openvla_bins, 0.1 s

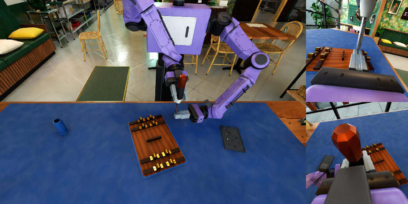R 120 -17 618, 14 95 -29, -98 10 -14, 36. L 123 68 718, -99 9 -14, -17 -67 73, 2. Base. Camera 634, 2 -74 -68

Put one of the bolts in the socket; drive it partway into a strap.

128 128 128 128 128 128 71 128 127 127 128 128 128 0 128 128 128
